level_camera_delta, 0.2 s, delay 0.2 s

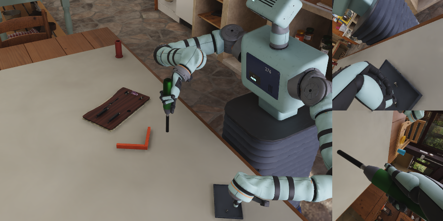R -34 683 985, -88 47 -7, 17 18 -97, 0, tips 57 79 66, 17 28 69, 4 21 56. L 239 967 769, -11 99 -6, -14 -7 -99, 0, tips 15 -33 90, 16 -45 91, 5 -36 60. Base. Camera 1003, 0 59 80, 100 0 0

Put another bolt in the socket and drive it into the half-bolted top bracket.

R504499500500499499500t497500502i500499494m500504494 L489483515496495512500t500499500i500501500m500500500 B500500500
